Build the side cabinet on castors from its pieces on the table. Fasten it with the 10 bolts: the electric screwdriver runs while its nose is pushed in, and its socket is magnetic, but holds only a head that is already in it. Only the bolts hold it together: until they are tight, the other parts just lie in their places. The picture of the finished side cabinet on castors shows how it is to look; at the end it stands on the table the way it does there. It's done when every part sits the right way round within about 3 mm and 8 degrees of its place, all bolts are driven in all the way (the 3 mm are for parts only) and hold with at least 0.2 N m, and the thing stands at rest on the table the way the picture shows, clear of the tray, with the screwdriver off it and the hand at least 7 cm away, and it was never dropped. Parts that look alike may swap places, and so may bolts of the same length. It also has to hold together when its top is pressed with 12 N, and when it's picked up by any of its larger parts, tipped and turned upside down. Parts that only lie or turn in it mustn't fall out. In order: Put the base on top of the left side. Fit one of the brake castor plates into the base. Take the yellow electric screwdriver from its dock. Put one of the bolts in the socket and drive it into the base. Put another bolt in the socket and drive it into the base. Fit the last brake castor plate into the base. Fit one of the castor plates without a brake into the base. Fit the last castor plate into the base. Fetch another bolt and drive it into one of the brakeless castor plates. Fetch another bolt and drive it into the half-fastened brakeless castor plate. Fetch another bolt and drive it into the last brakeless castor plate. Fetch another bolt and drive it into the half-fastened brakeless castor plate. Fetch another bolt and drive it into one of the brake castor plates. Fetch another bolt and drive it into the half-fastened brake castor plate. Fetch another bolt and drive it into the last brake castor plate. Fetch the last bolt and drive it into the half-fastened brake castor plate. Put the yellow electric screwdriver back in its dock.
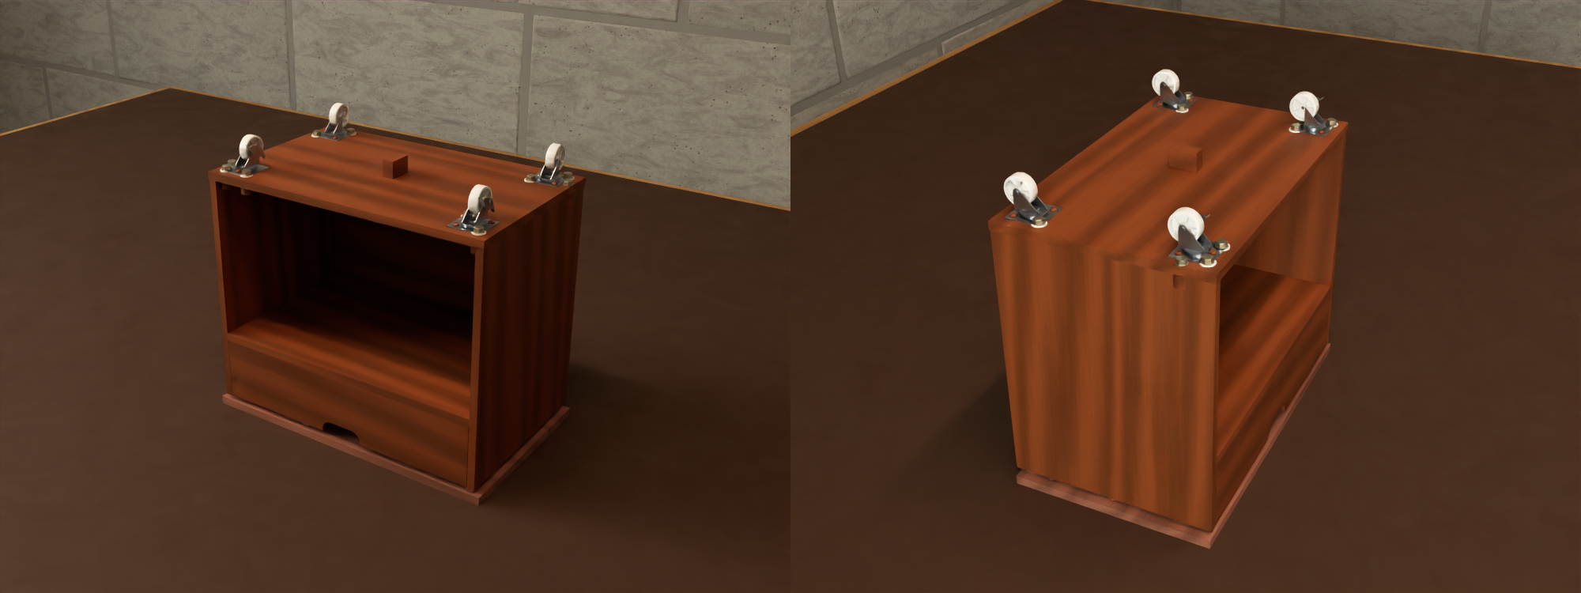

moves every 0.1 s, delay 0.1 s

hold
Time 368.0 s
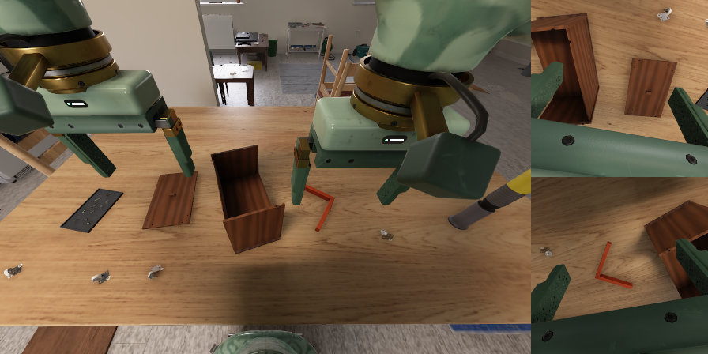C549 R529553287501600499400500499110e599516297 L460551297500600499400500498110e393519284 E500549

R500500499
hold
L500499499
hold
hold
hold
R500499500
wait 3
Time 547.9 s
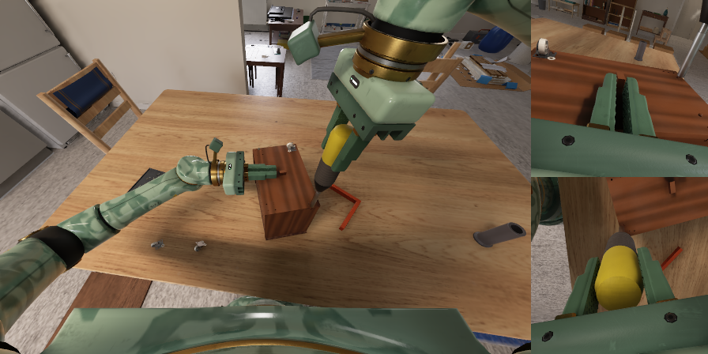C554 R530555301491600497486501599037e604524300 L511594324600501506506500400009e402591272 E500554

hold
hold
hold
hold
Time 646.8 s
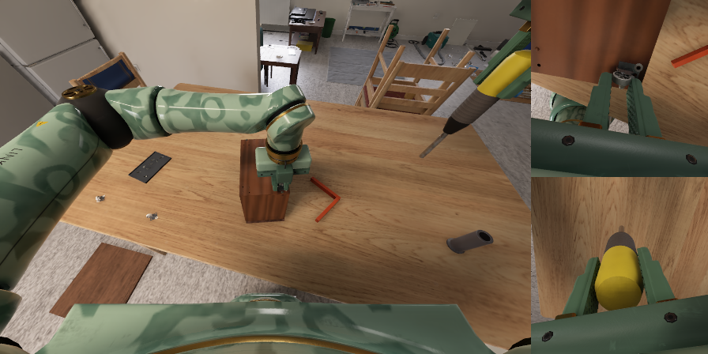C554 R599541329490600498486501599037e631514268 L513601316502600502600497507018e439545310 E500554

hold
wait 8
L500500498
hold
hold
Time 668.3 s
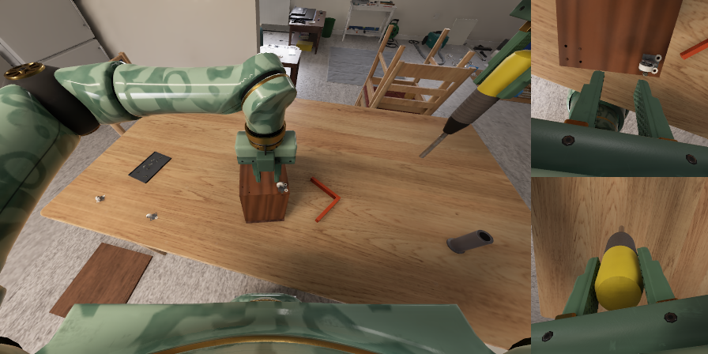C554 R599542329490600498486501599037e631514268 L502589316503600502600497496032e428537309 E500554

L448490499500515501500
L445496499499515501504
L443499500499514501500
L443500501500514501500
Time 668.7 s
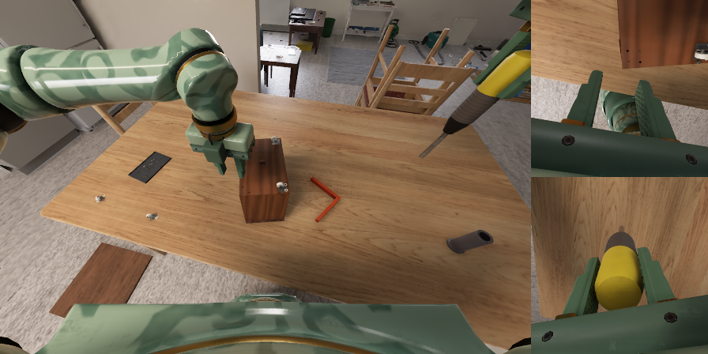C554 R599542329490600498486501599037e631514268 L482584315503600502597498476036e408532301 E500554

L444500502500514501500
L444500501500514502500
L444498499500514502500
L443498498500514501504
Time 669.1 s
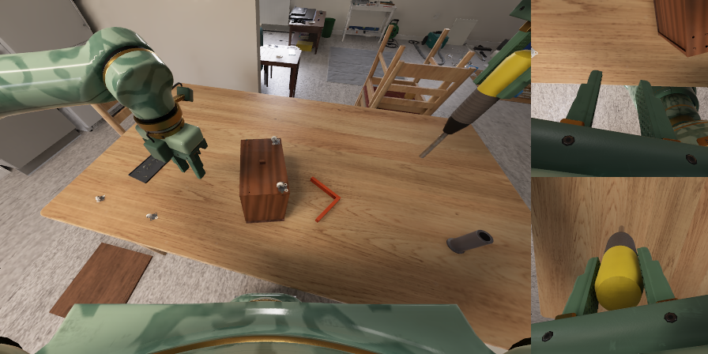C554 R599541329490600498486501599037e631514268 L456584315502600502589499455036e386530284 E500554

L443499499500514501500
L444501500500514501500
L444502500500515501500
L448511501500515501500
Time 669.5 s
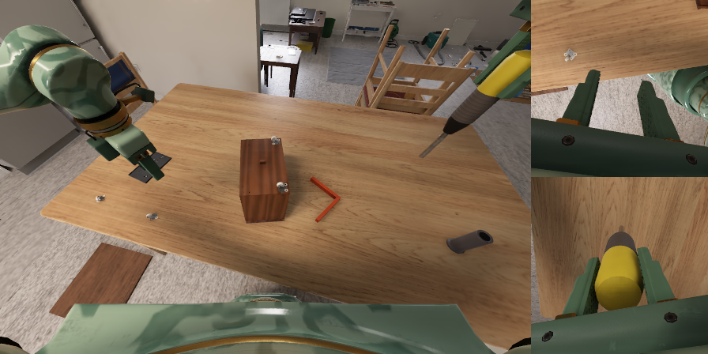C554 R599541329490600498486501599037e631514268 L436584315502600501580499440040e376531270 E500554

L455525501500516501500
L466540501500516502500
L475550501500515502500
L482553500500514501500
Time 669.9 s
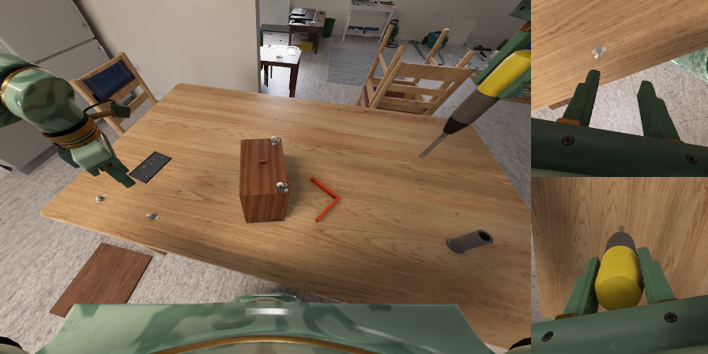C554 R599541329490600498486501599037e631514268 L418594315502600501564499423040e370535258 E500554

L484553500500514500500
L485552499500514500500
L484553498501514501500
L484550499501513501500
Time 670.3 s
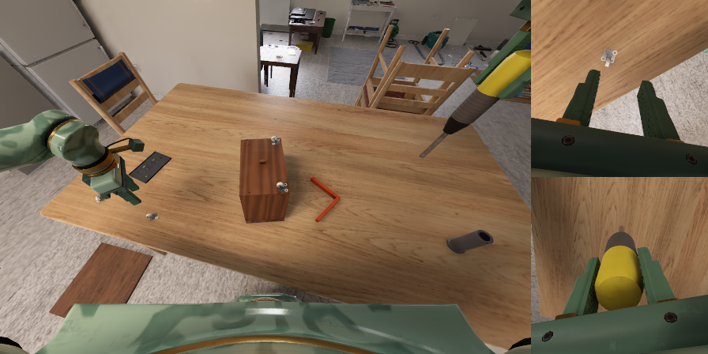C554 R599541329490600498486501599037e631514268 L411616315501600500547499412040e370541258 E500554

L486545500501512500500
L489535500501509500500e503507507
L493524499501506500500
L496512500500503500500
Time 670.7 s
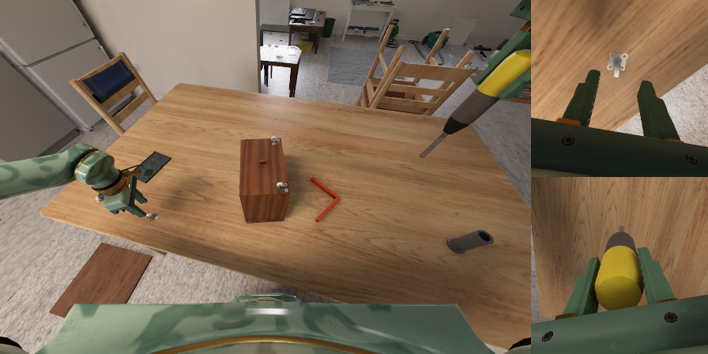C554 R599541329490600498486501599037e631514268 L405634315501600500531500405040e371545260 E500554

hold
hold
hold
hold
hold
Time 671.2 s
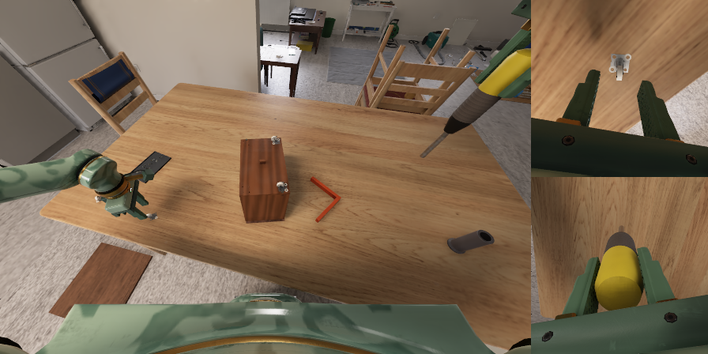C554 R599541329490600498486501599037e631514268 L404637315501600500529500404040e371546260 E500554

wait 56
L500500500501498500500
L499499500501495500504
L499499499500490500500
L499498499500484500500
L499498499500478500500
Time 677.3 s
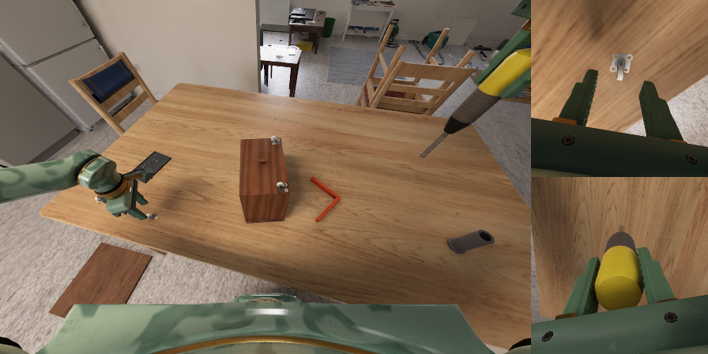C554 R599541329490600498486501599037e631514268 L404637315501600500539500408044e371546260 E500554

L499499499500474500500
L499500499500473500500
L499499499500473500500
L500499499500473500504
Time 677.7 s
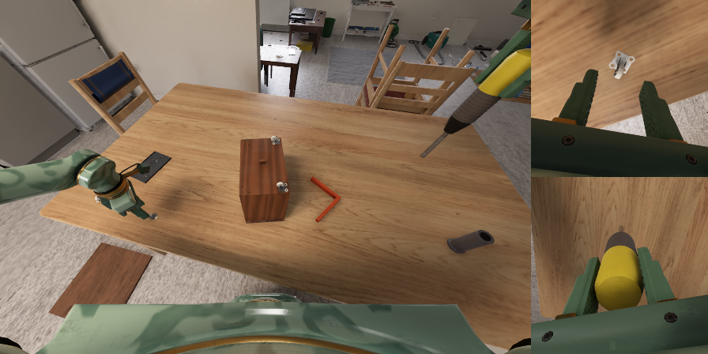C554 R599541329490600498486501599037e631514268 L404637315501600501569500428044e371547259 E500554

L500499499500473500500
L499499499500472500500
L499499499500472500500
L499499499500473500500
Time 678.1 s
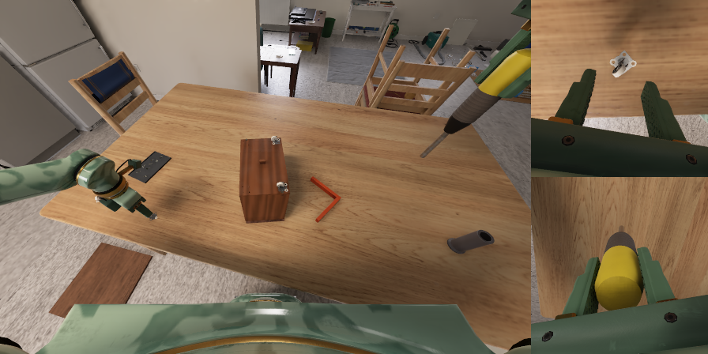C554 R599541329490600498486501599037e631514268 L403636315500600500590500456048e371547258 E500554

L500499499500473500500
L500499499500472500500
L499499499500472500500
L499499500500473500500e500498501
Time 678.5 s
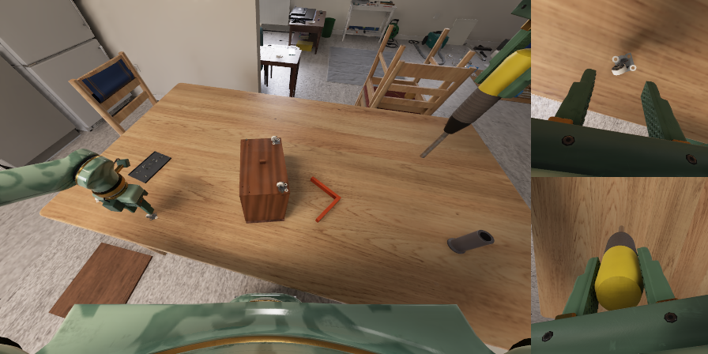C554 R599541329490600498486501599037e631514268 L403636315500600500600500495048e371548258 E500554

L499500499500473500500
L500503499500476500500
L500508498500480500500
L500511499500488500500
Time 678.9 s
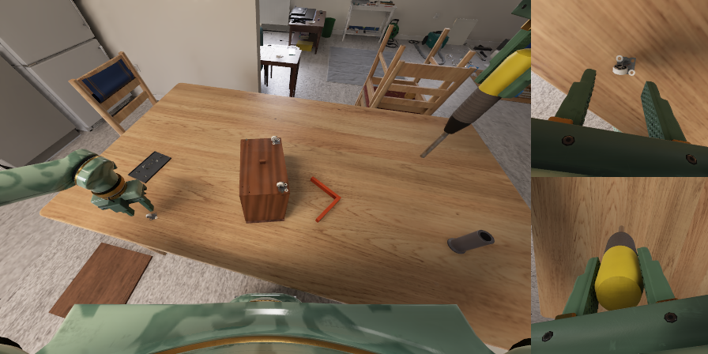C554 R599541329490600498486501599037e631514268 L402636314500600500595500533048e371548258 E500554

L500511499
L500508499
L500503499
hold
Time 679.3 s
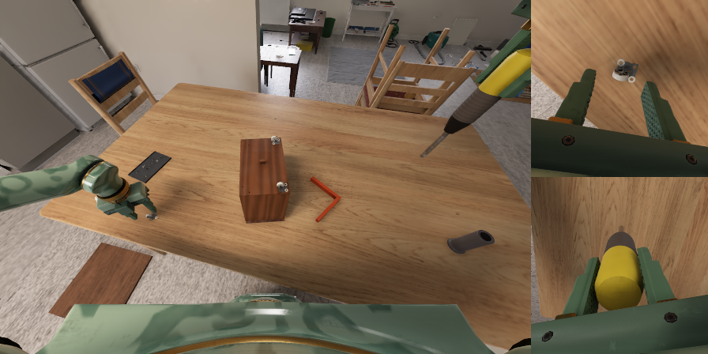C554 R599541329490600498486501599037e631514268 L402641314500600500591500542048e371550259 E500554

hold
hold
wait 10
L500500500500500500497
L500504500
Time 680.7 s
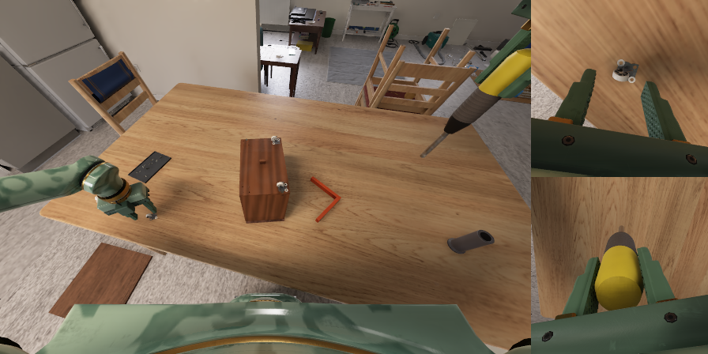C554 R599541329490600498486501599037e631514268 L402641314500600500591500542046e371550259 E500554

L500509501500501501497
L501512501
L501512501500501500497
L500508500
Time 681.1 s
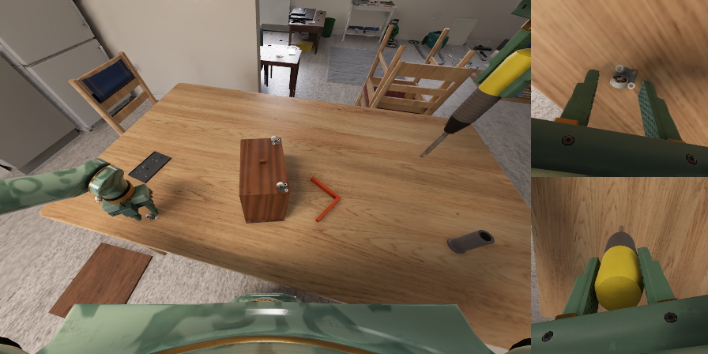C554 R599541329490600498486501599037e631514268 L403645315499600500591501541039e372551260 E500554

L500503499500500500497
hold
L500499499500500500497
hold
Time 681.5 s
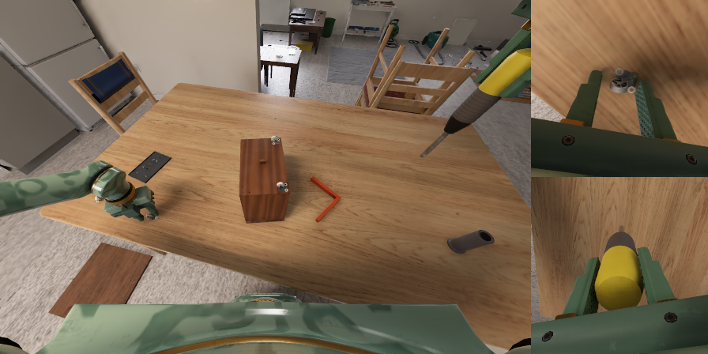C554 R599541329490600498486501599037e631514268 L403646315499600500591501541033e373552261 E500554

L499499500500500500497
hold
L500500500501500500497
hold
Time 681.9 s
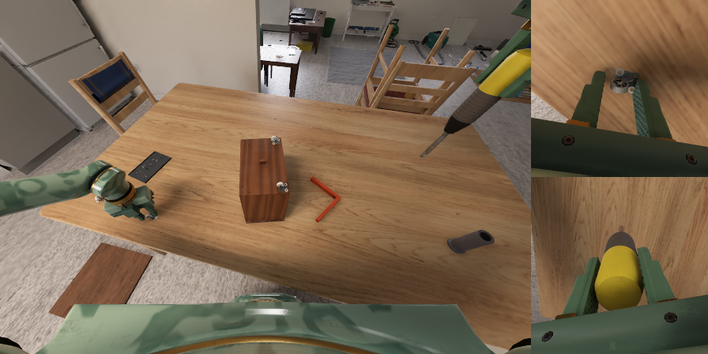C554 R599541329490600498486501599037e631514268 L403646315499600500591501541027e373552261 E500554

L500500499500500500497
L500499499
L500499500500500500497
hold
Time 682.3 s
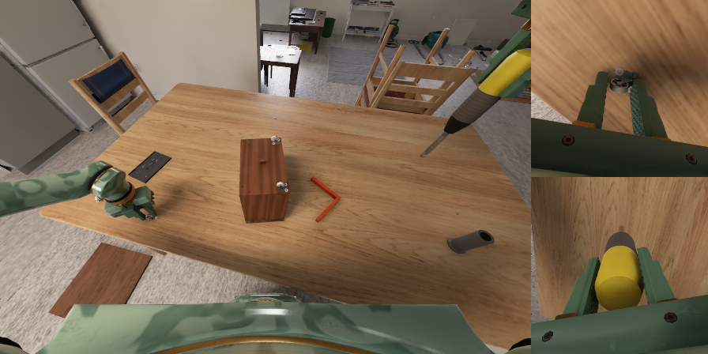C554 R599541329490600498486501599037e631514268 L403646315499600500591501541021e373552261 E500554

L500500499500500500497
L500500499
L500500499500500500497
hold
L500499500500500500497
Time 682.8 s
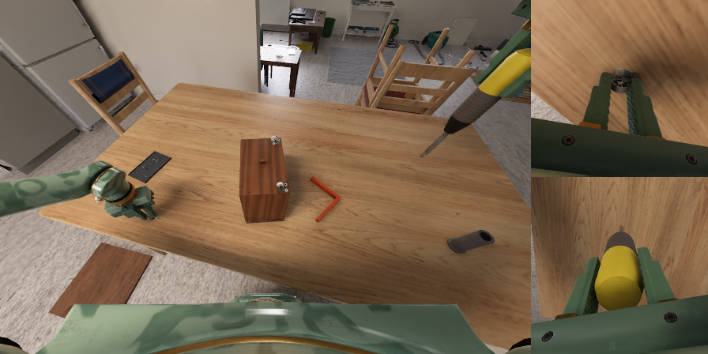C554 R599541329490600498486501599037e631514268 L403646315499600500591501541018e373552261 E500554

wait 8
L499498499
L499493500
L502486501
L510477505500501500500
L519471511500503500500
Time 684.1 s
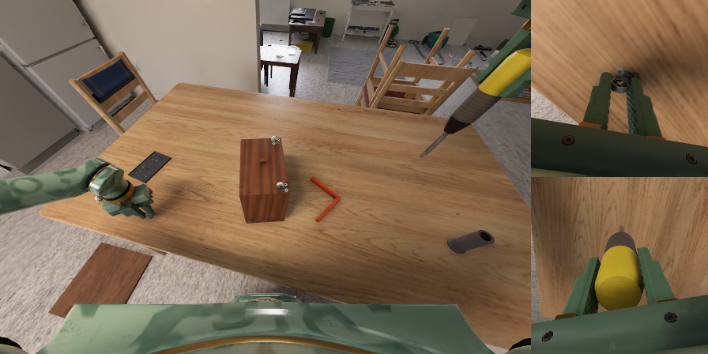C554 R599541329490600498486501599037e631514268 L403643315499600500591501541017e372551261 E500554

L530470517500504500500
L538472520500505500500
L543474522500505500500
L543476522500505500500e520494534
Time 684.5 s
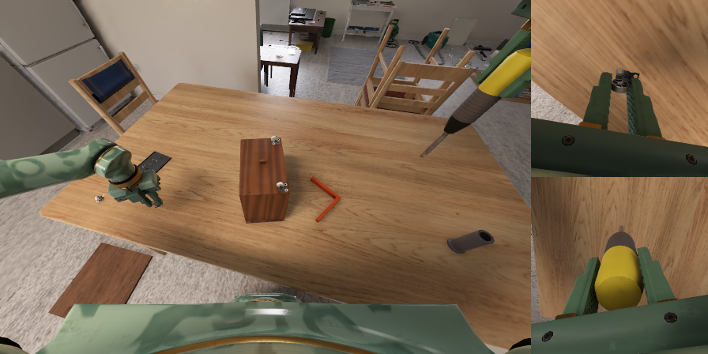C554 R599541329490600498486501599037e631514268 L416630323499600500594501535017e376549270 E500554

L543478523500505500500
L543478523500506499500
L544478523500506499500
L544476523500505500500
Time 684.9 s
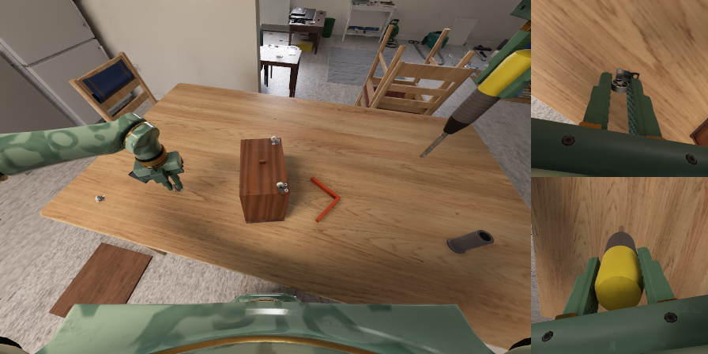C554 R599541329490600498486501599037e631514268 L432623332499600500596501529018e384547281 E500554

L544474522500505500500
L543473521501505500500
L542475521501505500500
L542477521501505499500
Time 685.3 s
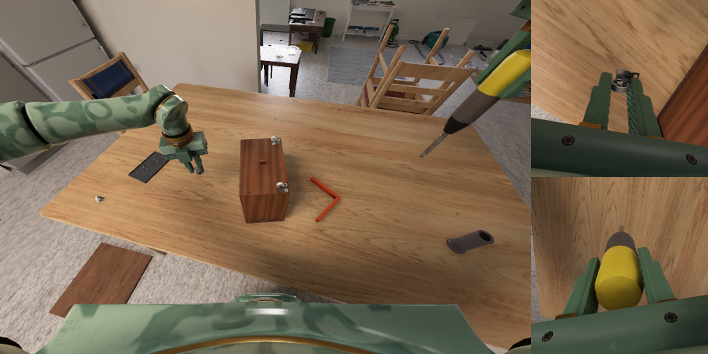C554 R599541329490600498486501599037e631514268 L450612341499600500598501522017e396543294 E500554

L543476521500505499500
L544476521500505500500
L544476521501506500500
L542480520501506500500
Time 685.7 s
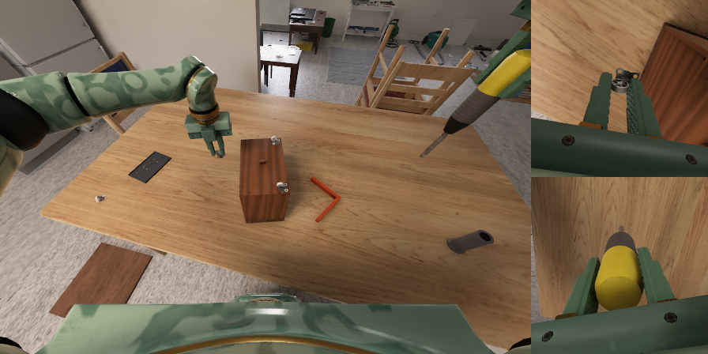C554 R599541329490600498486501599037e631514268 L468603351500600500599500515017e413539304 E500554

L537485518501505500500
L528493515501503500500
L515503510
L504509504
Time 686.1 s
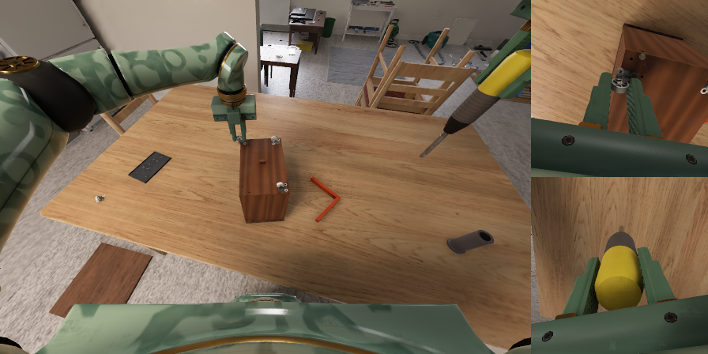C554 R599541329490600498486501599037e631514268 L484596359499600501600501508017e430535309 E500554

L499507501
hold
hold
hold
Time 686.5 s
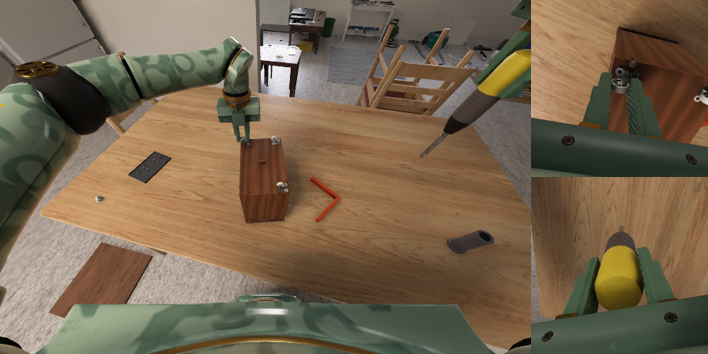C554 R599541329490600498486501599037e631514268 L485599360499600501600501508017e432537309 E500554

hold
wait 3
L500500500499501499500
L500501500
L500501500
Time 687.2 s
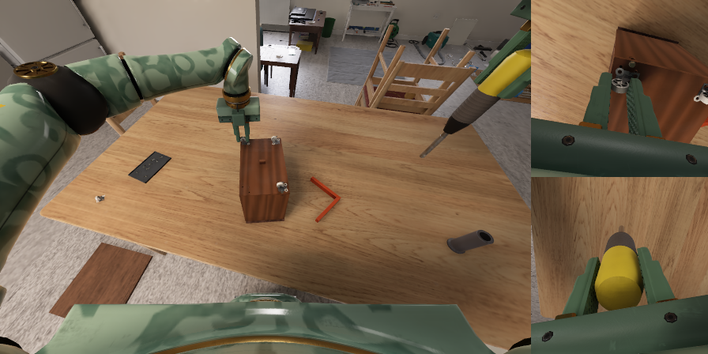C554 R599541329490600498486501599037e631514268 L485599360500600501600500507018e432537309 E500554

L500501500
hold
hold
L499501500
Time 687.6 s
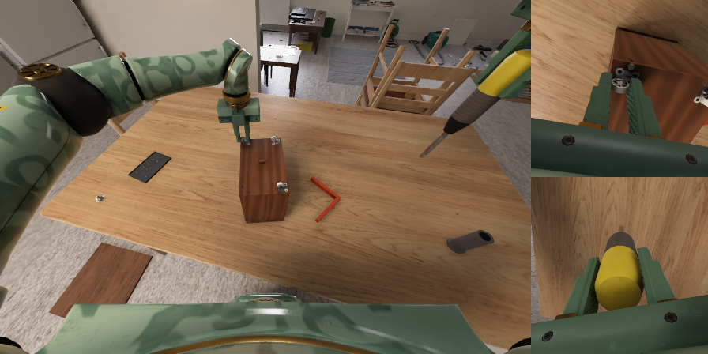C554 R599541329490600498486501599037e631514268 L485600360500600500600500507017e432538309 E500554

hold
L499502499
L500502499
L500499499
L499499499
hold
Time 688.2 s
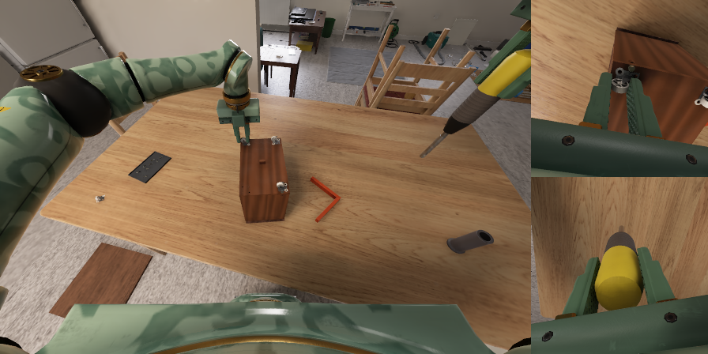C554 R599541329490600498486501599037e631514268 L485600360500600500600500507018e432538309 E500554

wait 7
L500499500
L501499501
hold
hold
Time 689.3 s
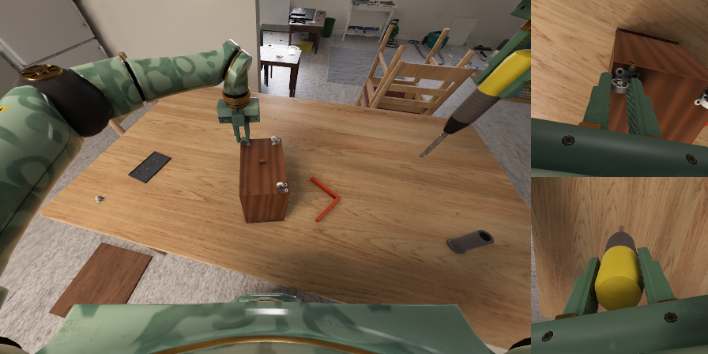C554 R599541329490600498486501599037e631514268 L485600361500600500600500507018e433538310 E500554

hold
L500500500
hold
L500501499
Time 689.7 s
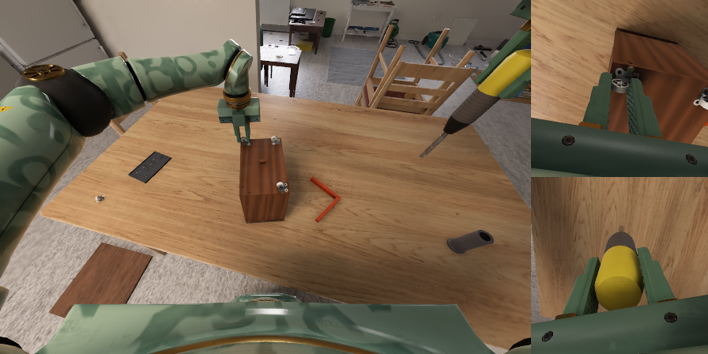C554 R599541329490600498486501599037e631514268 L485600361500600500600500507018e433538310 E500554

L500501499
L500502499
L500502499
L500503499
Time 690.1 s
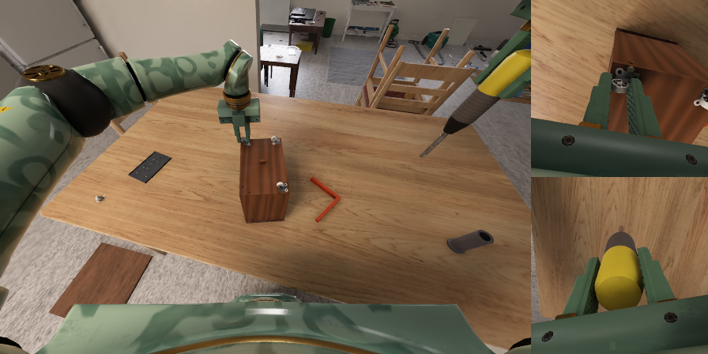C554 R599541329490600498486501599037e631514268 L485601361500600500600500507018e433538310 E500554

hold
L500501499
L500501499500500500514
L500500499500500500511
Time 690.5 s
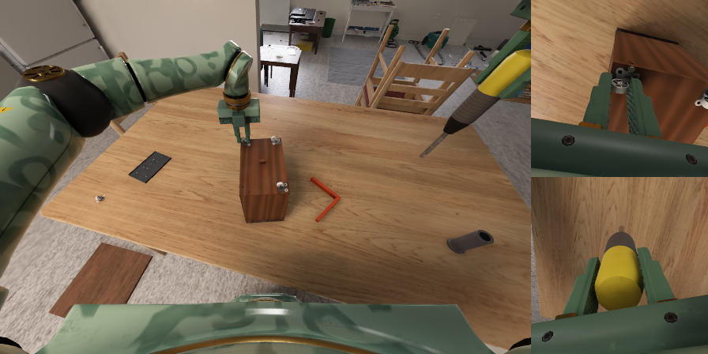C554 R599541329490600498486501599037e631514268 L485601361500600500600500507020e433538310 E500554

hold
hold
L500497499
L500492499
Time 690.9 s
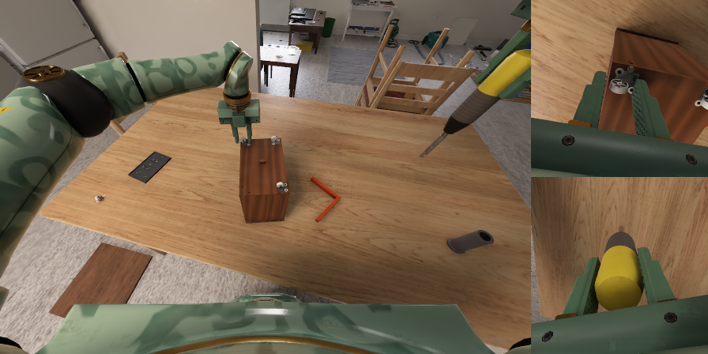C554 R599541329490600498486501599037e631514268 L485601361500600500600500507029e433538310 E500554

L500487499
L499486500
L499489500
hold
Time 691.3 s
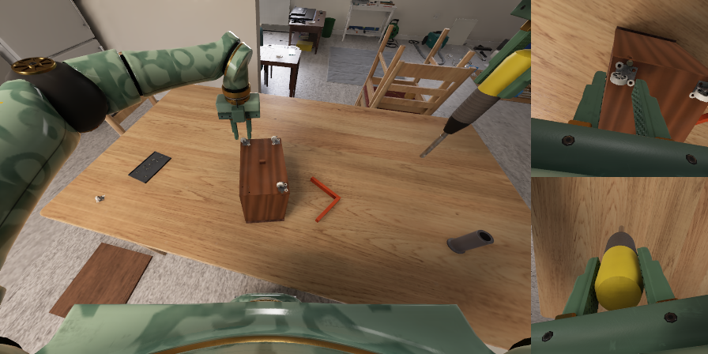C554 R599541329490600498486501599037e631514268 L485596361500600500600500507029e433536310 E500554

hold
hold
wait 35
L500499499500500500505
L500502499
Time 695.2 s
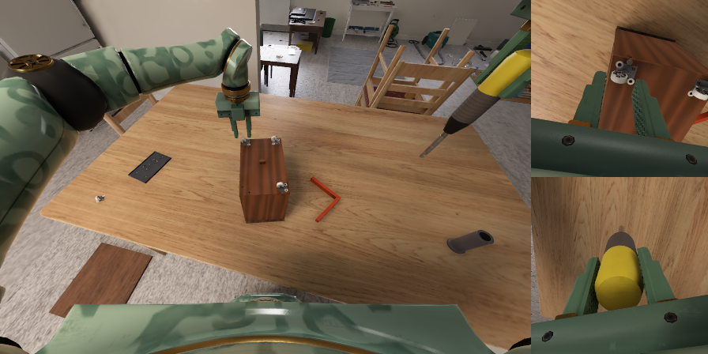C554 R599541329490600498486501599037e631514268 L485596361500600500600500507029e433535309 E500554

L500507498500500498500
L499511498501500497497
L499510499501500497500
L499507500
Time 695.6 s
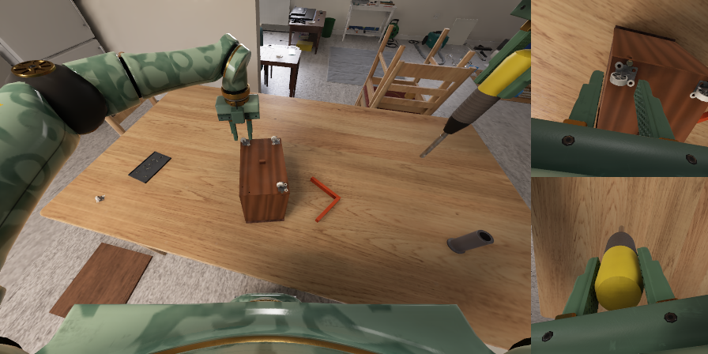C554 R599541329490600498486501599037e631514268 L485598360502600501600498507030e431537309 E500554

hold
hold
L500499499500500500497
hold
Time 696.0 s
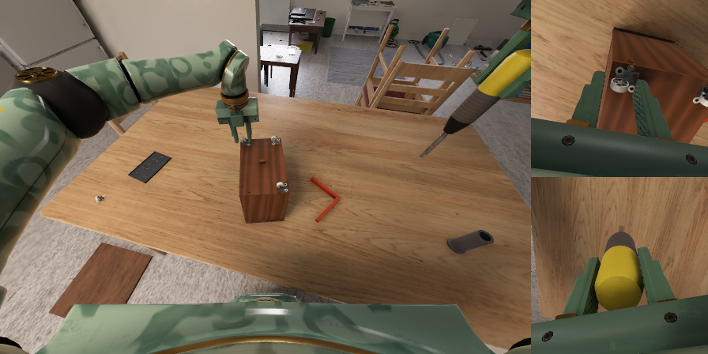C554 R599541329490600498486501599037e631514268 L485600361503600501600497507031e431539309 E500554

L500499499500500500497
hold
L500499499500500500497
hold
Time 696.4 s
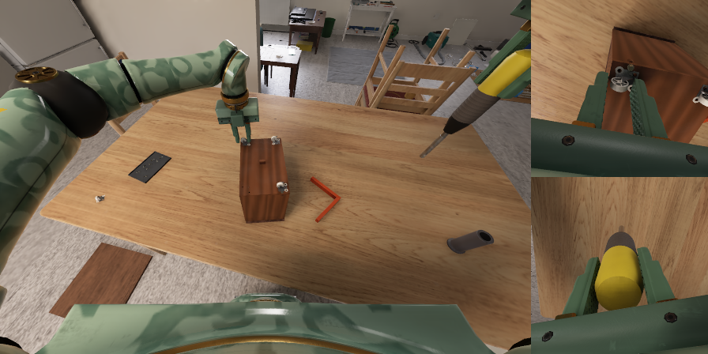C554 R599541329490600498486501599037e631514268 L485600360503600501600497507025e431539309 E500554

L499500500500500500497
hold
L500500499500500500497
L500499499
